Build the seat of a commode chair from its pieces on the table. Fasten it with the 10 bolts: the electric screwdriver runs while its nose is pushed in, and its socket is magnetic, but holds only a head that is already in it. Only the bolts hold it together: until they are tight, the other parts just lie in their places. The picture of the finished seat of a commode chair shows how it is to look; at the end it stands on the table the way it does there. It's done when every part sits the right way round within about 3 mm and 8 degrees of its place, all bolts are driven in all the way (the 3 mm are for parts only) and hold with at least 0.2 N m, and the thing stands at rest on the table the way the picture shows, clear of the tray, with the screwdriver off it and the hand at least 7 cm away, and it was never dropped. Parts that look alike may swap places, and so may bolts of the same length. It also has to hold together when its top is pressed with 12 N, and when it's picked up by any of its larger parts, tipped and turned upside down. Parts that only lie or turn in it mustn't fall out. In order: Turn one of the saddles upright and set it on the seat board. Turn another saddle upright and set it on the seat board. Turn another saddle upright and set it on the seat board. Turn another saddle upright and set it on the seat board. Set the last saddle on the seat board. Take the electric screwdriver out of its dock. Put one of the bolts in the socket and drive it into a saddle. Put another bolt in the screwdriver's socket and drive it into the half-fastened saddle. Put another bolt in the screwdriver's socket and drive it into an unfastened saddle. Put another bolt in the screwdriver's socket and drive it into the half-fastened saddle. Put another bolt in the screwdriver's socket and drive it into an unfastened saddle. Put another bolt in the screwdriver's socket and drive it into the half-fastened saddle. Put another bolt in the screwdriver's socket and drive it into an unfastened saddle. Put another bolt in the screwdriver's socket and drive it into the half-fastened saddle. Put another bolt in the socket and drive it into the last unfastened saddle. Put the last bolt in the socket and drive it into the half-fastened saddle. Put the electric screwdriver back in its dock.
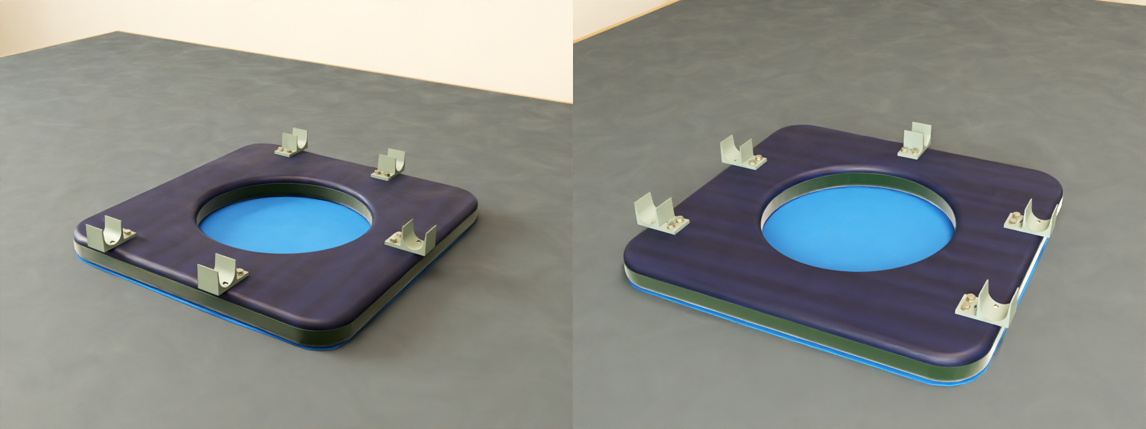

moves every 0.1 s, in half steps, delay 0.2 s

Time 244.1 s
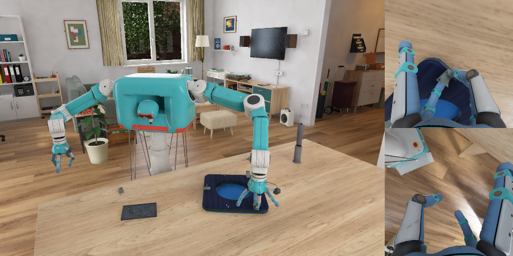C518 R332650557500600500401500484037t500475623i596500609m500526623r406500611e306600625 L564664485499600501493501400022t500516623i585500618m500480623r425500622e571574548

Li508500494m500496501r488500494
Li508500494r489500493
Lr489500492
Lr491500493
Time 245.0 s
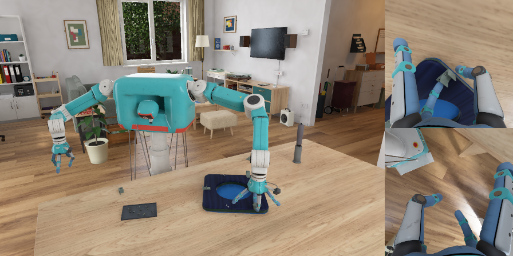C518 R332650557500600500401500484037t500475623i596500609m500526623r406500611e306600625 L564664485499600501493501400038t500526623i590500614m500475623r405500609e571574548

Li503500497
Li503500497
Li503500497
hold
Li503500497
Li503500497
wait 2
Li506500495
hold
Li503500497
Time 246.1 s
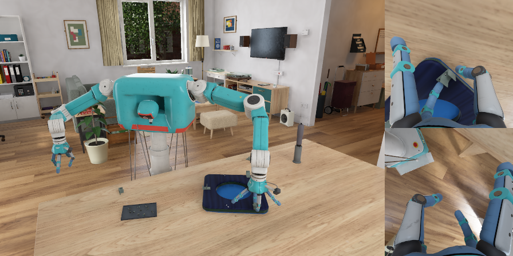C518 R332650557500600500401500484037t500475623i596500609m500526623r406500611e306600625 L564664485499600501493501400038t500526623i592500612m500475623r404500608e571574548

Li502500498
hold
Li503500497
hold
hold
Li502500498
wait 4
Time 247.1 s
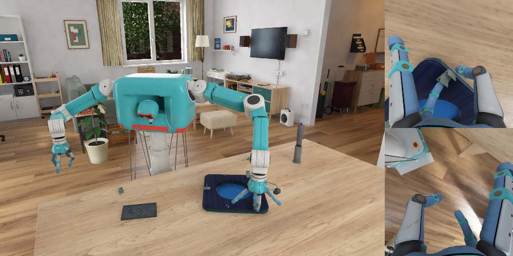C518 R332650557500600500401500484037t500475623i596500609m500526623r406500611e306600625 L564664485499600501493501400038t500526623i593500611m500475623r404500608e571574548

hold
hold
Li502500498
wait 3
Li502500498
hold
hold
Li502500498
hold
Li504500496
L501494502
L500474500
L494452502
L470446510500496500500
L441450518500494500500t500503500m500497500
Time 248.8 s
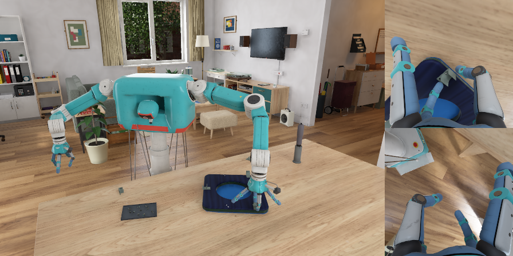C518 R332650557500600501401500484037t500475623i596500609m500526623r406500611e306600625 L564662485499600501493501400038t500526623i592500612m500475623r404500608e571573548

L421466524500492500500t500507500m500493500
L411484524500490500500
L409494525500490500500
L409496528500490500500
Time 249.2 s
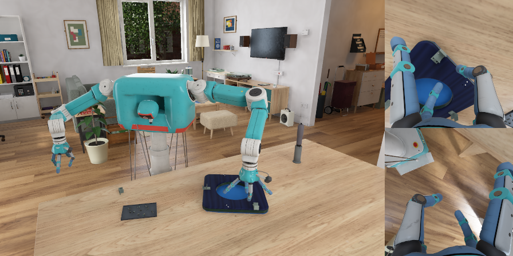C518 R332650557500600500401500484037t500475623i596500609m500526623r406500611e306600625 L552653489500600501497501400043t500528623i592500612m500472623r404500608e573566550

L407496529500490500500
L406496527501492502500
L406496525501492502500
L406498525500490500500e470512470
